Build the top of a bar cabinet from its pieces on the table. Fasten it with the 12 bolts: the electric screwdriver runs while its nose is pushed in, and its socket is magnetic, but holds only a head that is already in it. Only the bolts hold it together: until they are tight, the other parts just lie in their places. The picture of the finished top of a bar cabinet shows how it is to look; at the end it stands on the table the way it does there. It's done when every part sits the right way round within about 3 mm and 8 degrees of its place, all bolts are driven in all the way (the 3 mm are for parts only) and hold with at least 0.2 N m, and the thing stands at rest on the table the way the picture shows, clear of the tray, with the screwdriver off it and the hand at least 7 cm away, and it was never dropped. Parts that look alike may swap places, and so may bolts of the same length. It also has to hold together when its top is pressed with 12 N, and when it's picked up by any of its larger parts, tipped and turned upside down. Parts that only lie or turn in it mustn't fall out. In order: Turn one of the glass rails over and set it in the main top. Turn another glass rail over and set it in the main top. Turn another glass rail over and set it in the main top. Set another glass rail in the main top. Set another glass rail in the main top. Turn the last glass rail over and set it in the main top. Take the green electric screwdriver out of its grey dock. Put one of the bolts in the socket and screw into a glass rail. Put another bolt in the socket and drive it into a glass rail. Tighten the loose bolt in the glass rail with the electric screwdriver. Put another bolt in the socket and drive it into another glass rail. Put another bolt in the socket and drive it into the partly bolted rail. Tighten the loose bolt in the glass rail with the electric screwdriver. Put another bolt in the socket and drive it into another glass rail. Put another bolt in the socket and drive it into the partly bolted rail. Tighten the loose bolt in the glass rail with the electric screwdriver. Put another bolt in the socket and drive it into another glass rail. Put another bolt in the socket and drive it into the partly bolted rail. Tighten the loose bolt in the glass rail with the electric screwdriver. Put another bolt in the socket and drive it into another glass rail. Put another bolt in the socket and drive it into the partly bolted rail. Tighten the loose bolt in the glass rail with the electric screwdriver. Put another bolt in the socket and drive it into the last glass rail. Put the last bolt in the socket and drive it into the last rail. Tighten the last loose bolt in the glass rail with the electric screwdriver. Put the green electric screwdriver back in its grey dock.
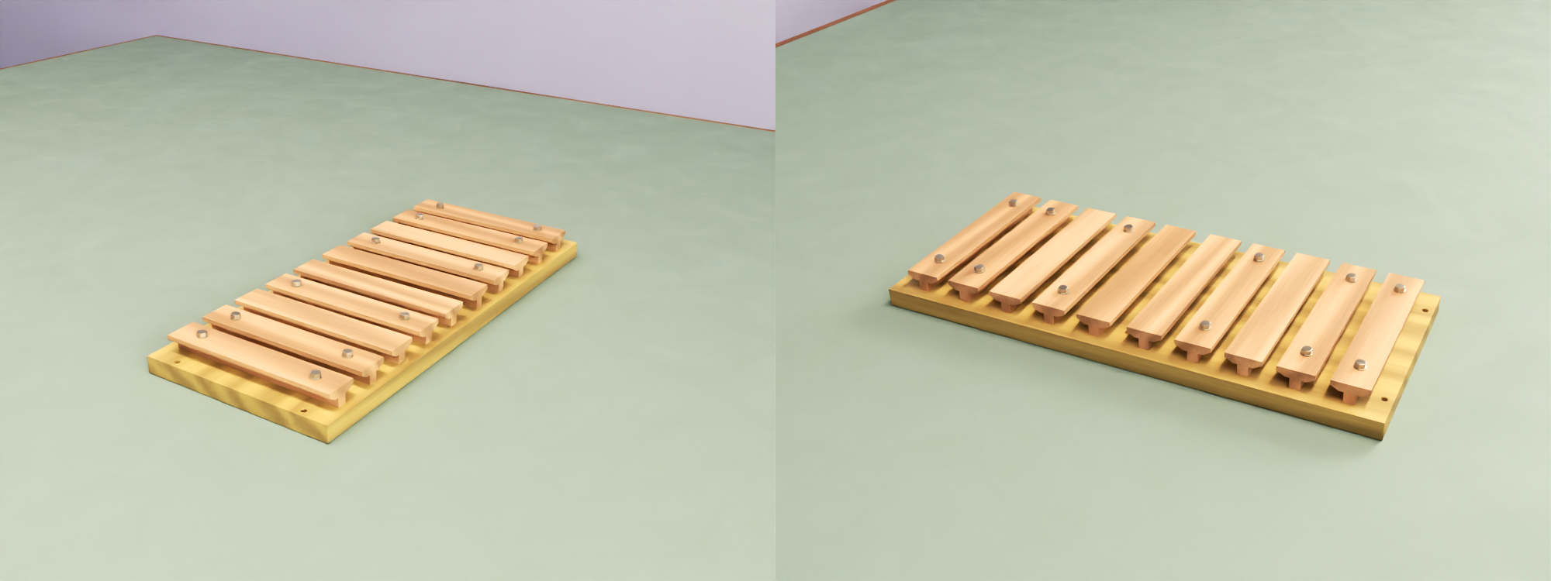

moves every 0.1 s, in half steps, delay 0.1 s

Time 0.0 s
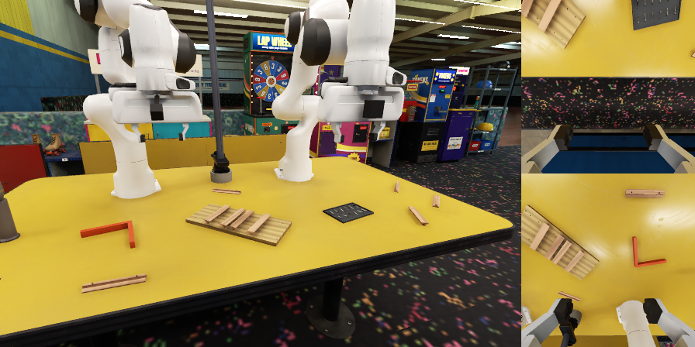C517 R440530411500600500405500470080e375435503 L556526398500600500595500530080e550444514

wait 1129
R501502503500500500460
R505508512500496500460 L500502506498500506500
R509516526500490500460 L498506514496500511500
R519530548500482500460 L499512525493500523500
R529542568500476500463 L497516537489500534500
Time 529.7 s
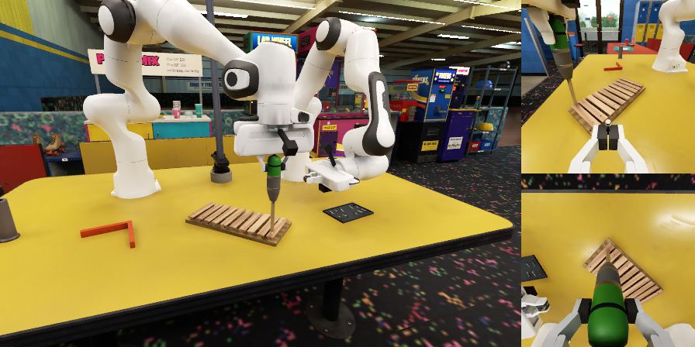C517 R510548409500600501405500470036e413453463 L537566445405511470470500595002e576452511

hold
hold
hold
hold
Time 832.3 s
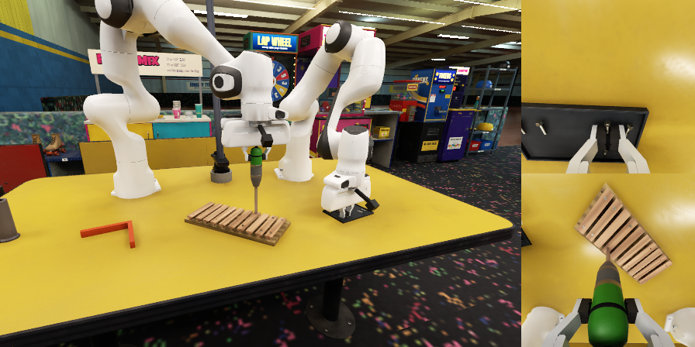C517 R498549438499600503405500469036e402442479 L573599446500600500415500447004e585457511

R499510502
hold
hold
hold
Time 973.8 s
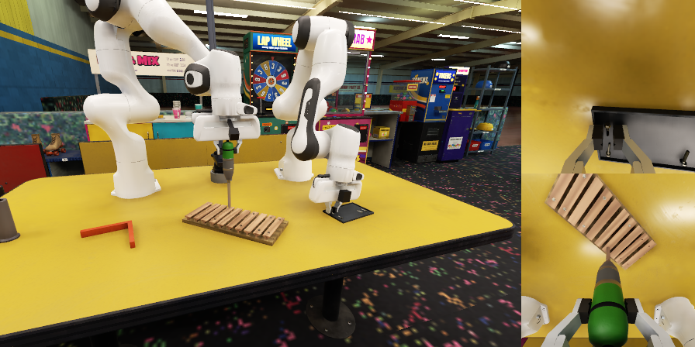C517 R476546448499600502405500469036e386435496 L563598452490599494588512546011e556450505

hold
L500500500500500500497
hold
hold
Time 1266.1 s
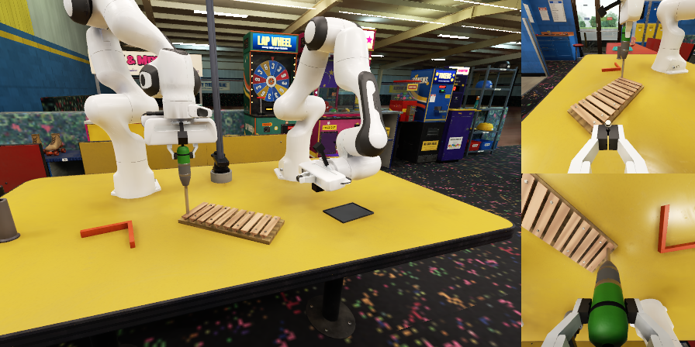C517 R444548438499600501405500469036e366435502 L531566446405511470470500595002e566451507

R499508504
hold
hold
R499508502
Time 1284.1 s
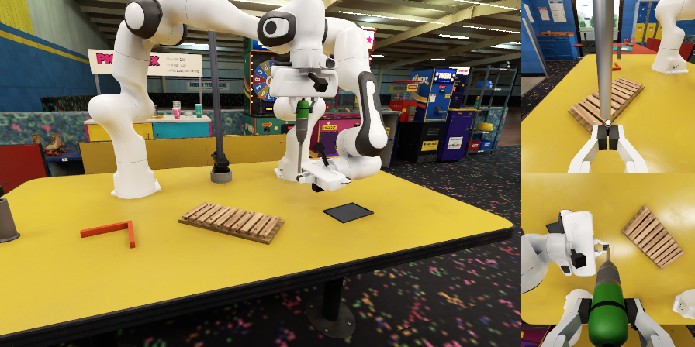C517 R532515446500600501405500470036e419449483 L531566446405511470470500595002e566451507

hold
hold
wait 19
R500502500
R500506500
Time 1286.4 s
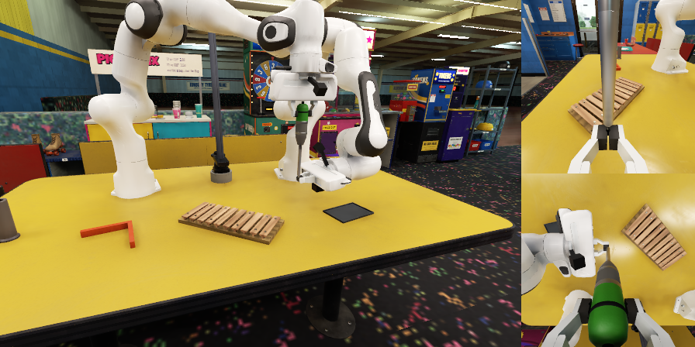C517 R532517447500600501405500470036e419449483 L531566446405511470470500595002e566451507

R500510500
R498512499
R498512499
hold
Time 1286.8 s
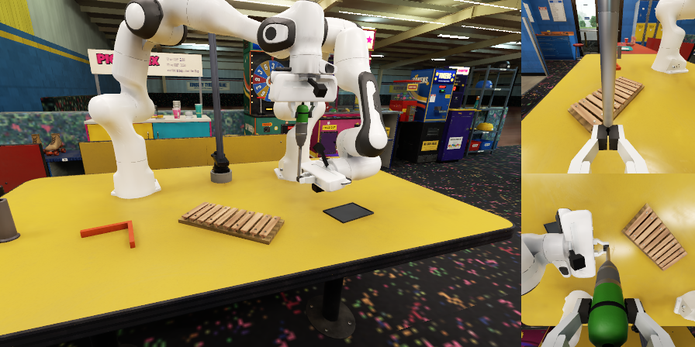C517 R532518447500600501405500470036e419449483 L532567446405511470470500595002e566451507

hold
hold
R499504502
R499502502
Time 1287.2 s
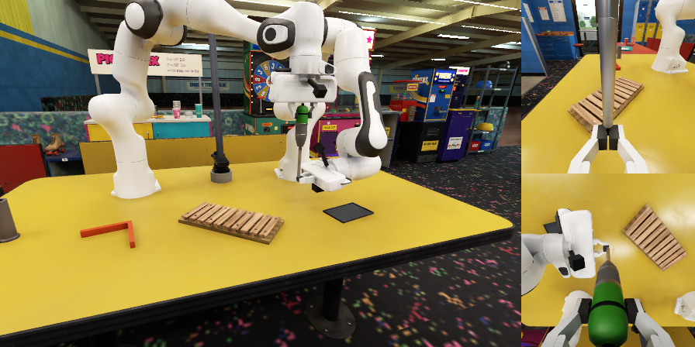C517 R532518446500600501405500470036e419449483 L531567446405511470470500595002e566451507

R499500502
R499500502
hold
hold
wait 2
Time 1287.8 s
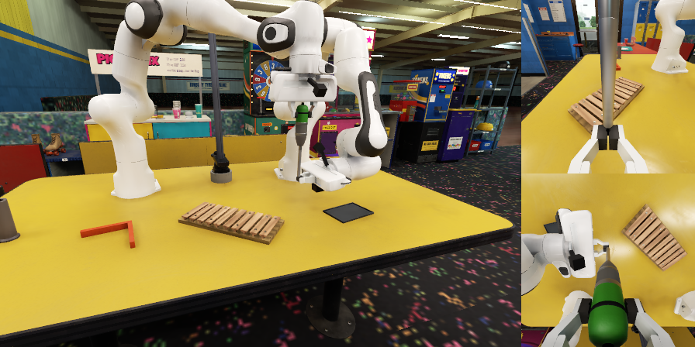C517 R532518447500600500405500470036e419449483 L531567446405511470470500595002e566451507

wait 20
L500498500500500500514
L500498500500500500509
hold
hold
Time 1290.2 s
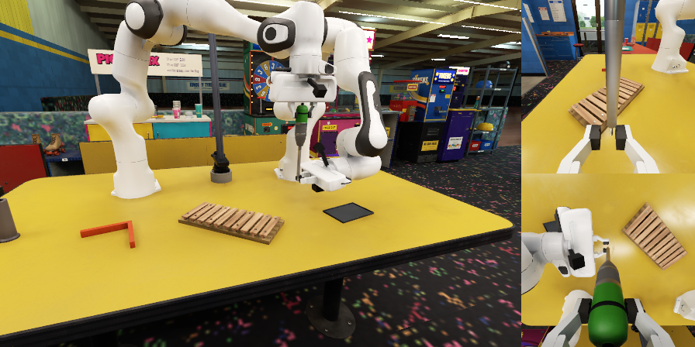C517 R532518447499600501405500470036e419449483 L531567446405511470470500595013e566451507

hold
R500496500 L508498500
R500492500 L518498503
R500488500 L539498510
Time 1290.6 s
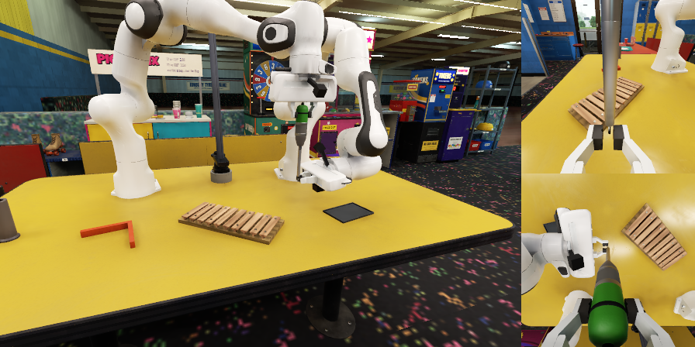C517 R532518447500600501405500470036e418449483 L533566446405511470470500595011e567451508

R500484500 L557500520500500500540
R487480502 L573492522500500500540
R465478504 L577482522500500500540
R436492505 L580474520500500500540
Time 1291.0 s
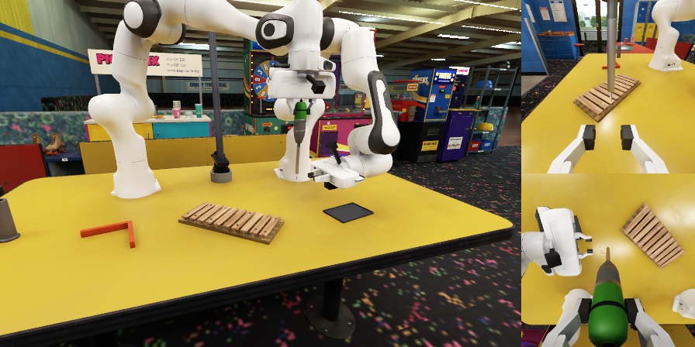C517 R528514447500600501405500470036e415447484 L547564451405511470470500595043e571450511

R414512509 L579474522500500500538
R399526515 L575474521
R392526519 L569474521
R390530518 L552480516
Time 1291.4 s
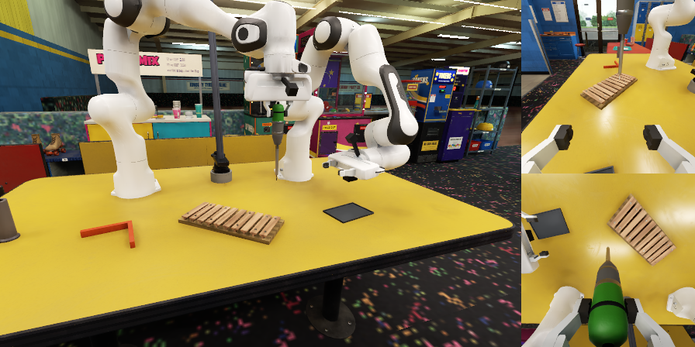C517 R511518450500600501405501470036e403440488 L561559455405511470470500595080e574449515

R392530517 L533488508
R395530516 L514494502
R397524516
R399526515
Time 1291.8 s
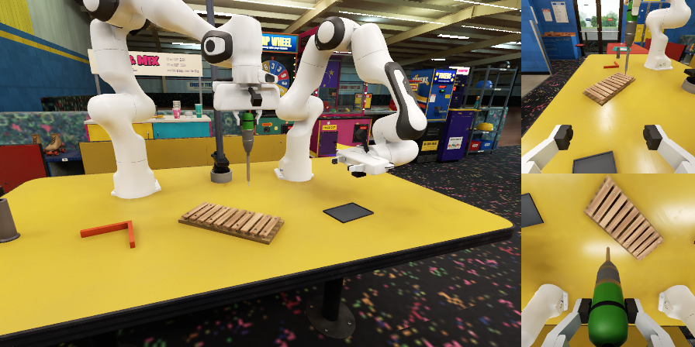C517 R486526454500600501405501469036e380435495 L567557457405511470470500595080e576449517

R400528511
R398530510e420504523 L500500500
R397528514
R405532515
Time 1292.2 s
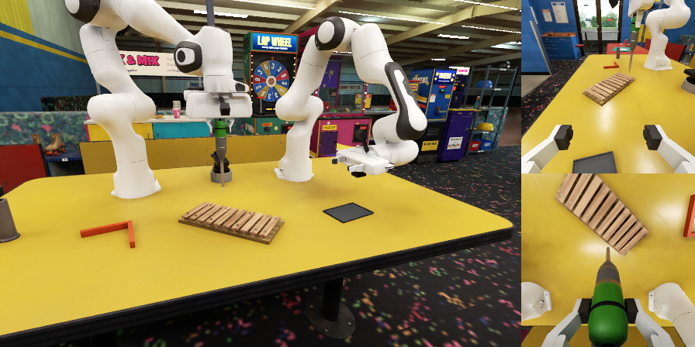C517 R464532456500600501405501470036e363435501 L567557457405511470470500595080e576449517

R421536511
R448536507
R477532501
R494520498
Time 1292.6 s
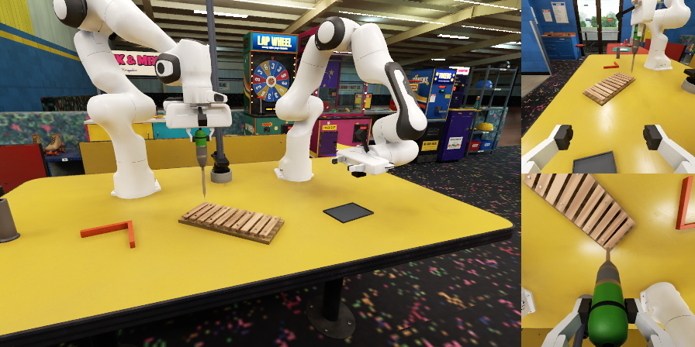C517 R452539458500600501405500469036e355437505 L567557457405511470470500595080e576449517

hold
hold
hold
hold
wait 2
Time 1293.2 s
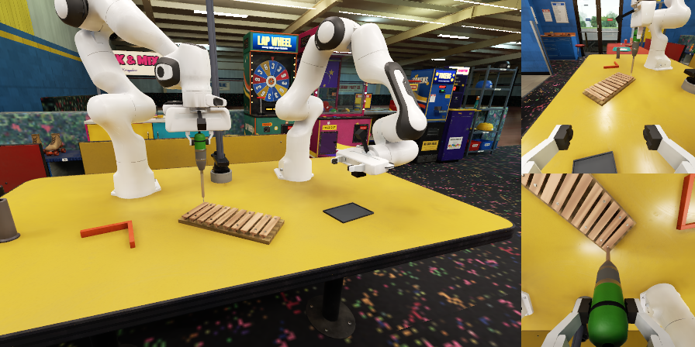C517 R452541458500600501405500470036e356437504 L567557457405511470470500595080e576449517

hold
hold
hold
hold
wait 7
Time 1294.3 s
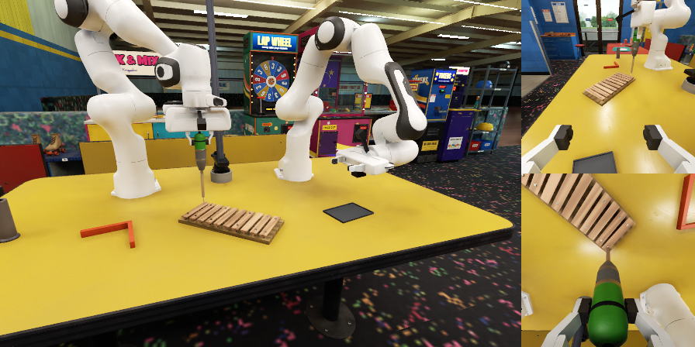C517 R452541458500600501405500470036e356437504 L567557457405511470470500595080e576449517

hold
hold
hold
hold
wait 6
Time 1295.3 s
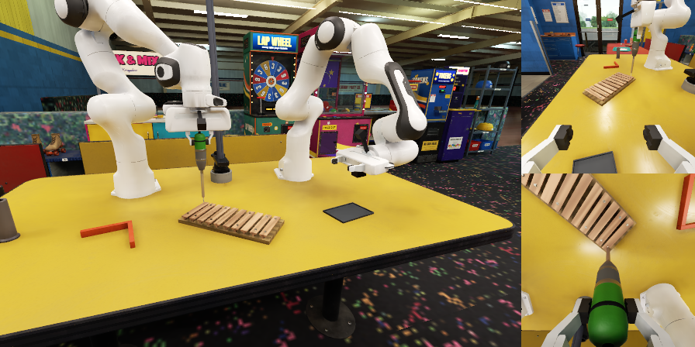C517 R452541458500600501405500470036e356437504 L567557457405511470470500595080e576449517

hold
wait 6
R500502500
R503510499
R503514499
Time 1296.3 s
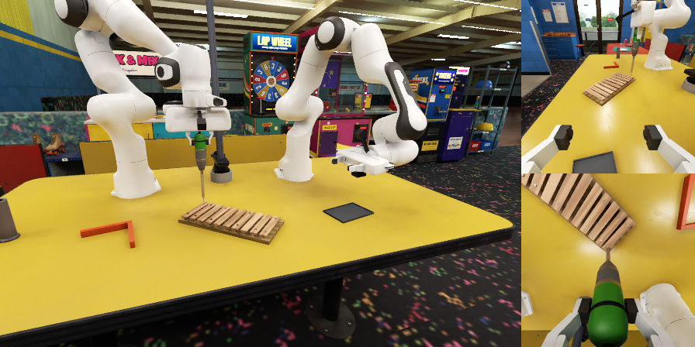C517 R452542458500600501405500470036e357437504 L567557457405511470470500595080e576449517

R502508501
hold
hold
hold
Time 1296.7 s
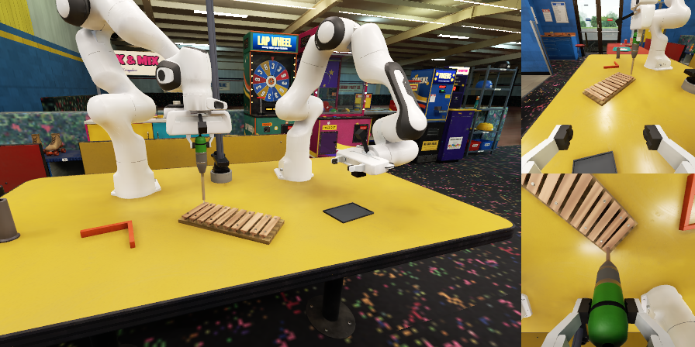C517 R453544458499600501405500470036e358436503 L567557457405511470470500595080e576449517

hold
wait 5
R500502500
R498506499
R498508499
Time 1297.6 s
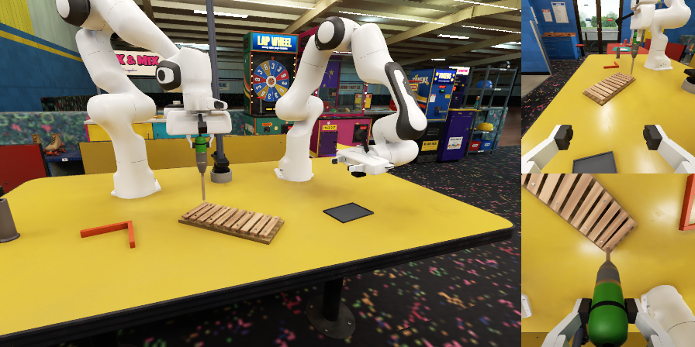C517 R453544458500600501405500470036e359436503 L567557457405511470470500595080e576449517

R500508500
R500504500
R498502499
hold
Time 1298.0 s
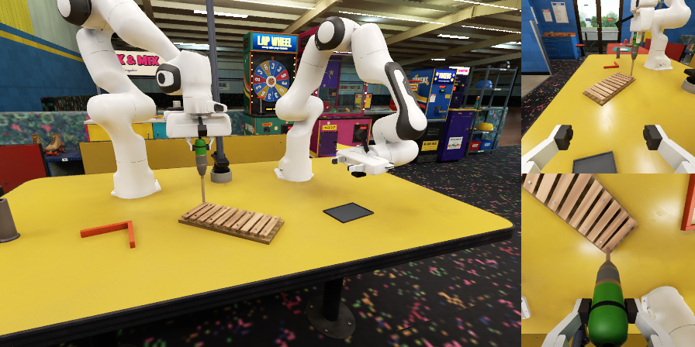C517 R452546458500600501405500470036e360436503 L567557457405511470470500595080e576449517

R498500499
hold
hold
hold
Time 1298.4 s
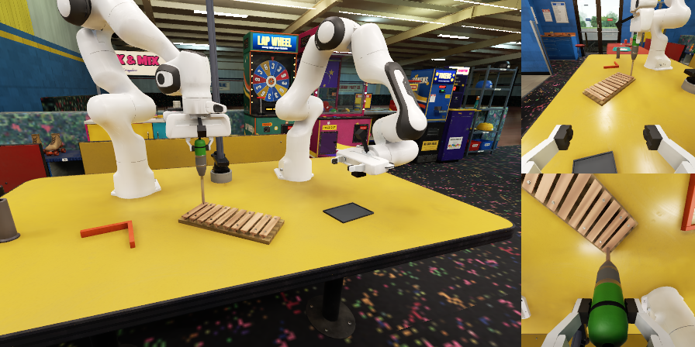C517 R452546457500600501405500470036e359436503 L567557457405511470470500595080e576449517

hold
hold
hold
hold
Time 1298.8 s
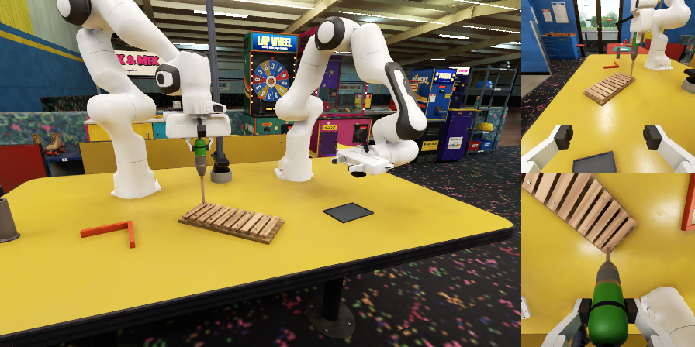C517 R452546457500600501405500470036e359436503 L567557457405511470470500595080e576449517

hold
hold
hold
hold
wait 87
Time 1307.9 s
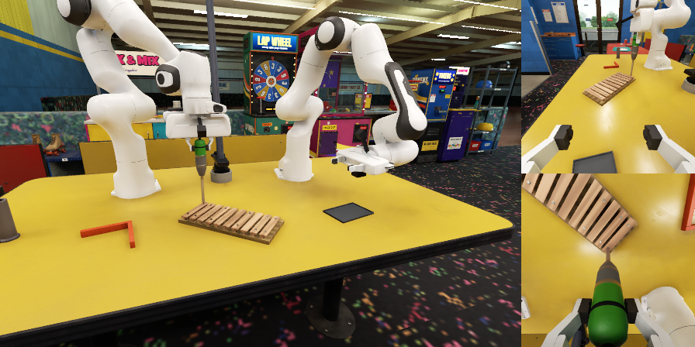C517 R452546457500600501405500470036e359436503 L567557457405511470470500595080e576449517

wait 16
R500502500
R500504500
R497506501
R497508501
R497510501
hold
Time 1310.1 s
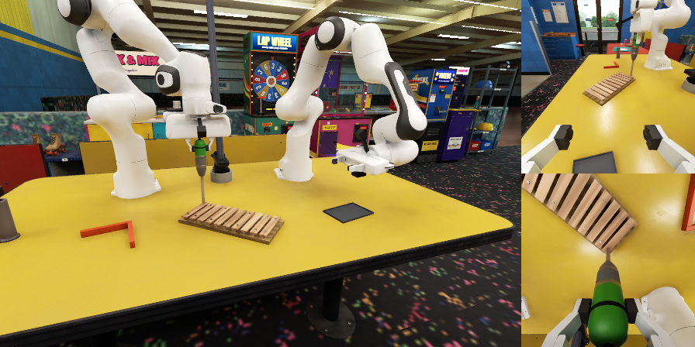C517 R452546458500600501405500469036e360436503 L567557457405511470470500595080e576449517

R497508501
hold
hold
R499508502
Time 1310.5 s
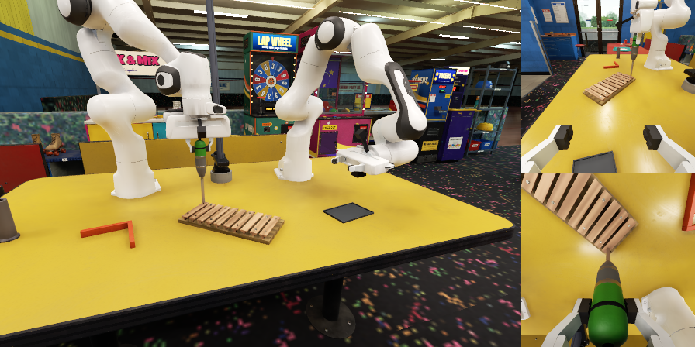C517 R452547458500600501405500470036e360436503 L567557457405511470470500595080e576449517

hold
hold
hold
R497508501500500500500
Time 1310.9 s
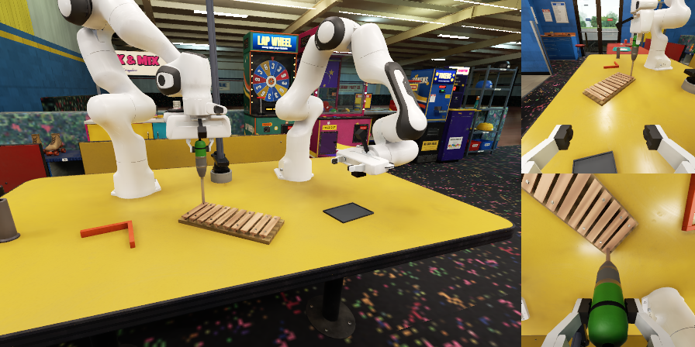C517 R452547458499600500405500470036e360436503 L567557457405511470470500595080e576449517

hold
hold
R498508499
hold
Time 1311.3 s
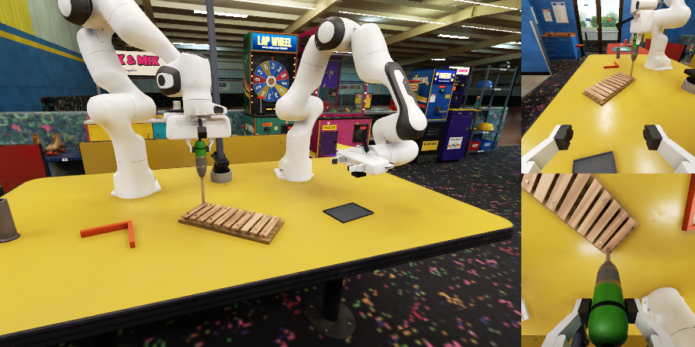C517 R452547458500600500405500469036e360436502 L567557457405511470470500595080e576449517

R497508501
hold
hold
hold
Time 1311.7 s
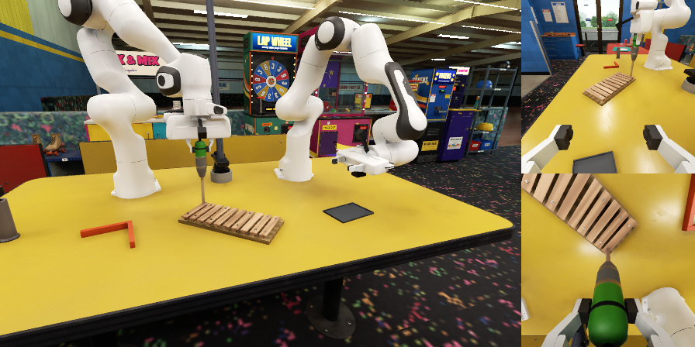C517 R452547458500600500405500469036e360436503 L567557457405511470470500595080e576449517

hold
R497508501
hold
hold
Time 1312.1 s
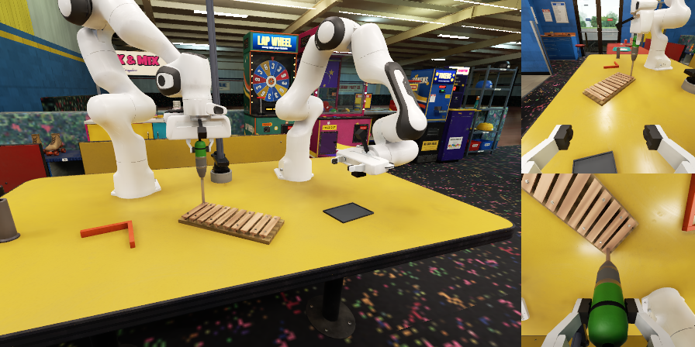C517 R452547458500600500405500470036e360436502 L567557457405511470470500595080e576449517

R497508501
hold
hold
hold
